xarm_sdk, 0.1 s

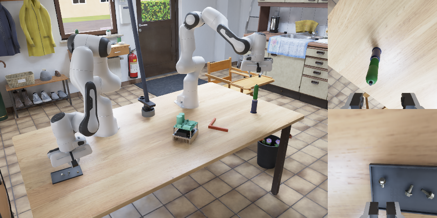R 369 -657 50, 2 11 -99, -11 -99 -11, 10. L 465 598 299, 0 -1 -100, -68 -73 0, 48. Camera 1549 -870 845, -76 50 -41, 56 83 -3
right.set_servo_cartesian([368.5, -657.2, 50.4, -173.8, -0.2, -6.6])
right.set_gripper_position(105)
left.set_servo_cartesian([465.1, 598.0, 299.1, 179.7, -0.2, -42.7])
left.set_gripper_position(510)

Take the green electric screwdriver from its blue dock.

right.set_servo_cartesian([368.7, -657.1, 50.4, -173.8, -0.3, -6.6])
right.set_gripper_position(106)
left.set_servo_cartesian([455.1, 635.4, 283.2, 180.0, 0.2, -27.1])
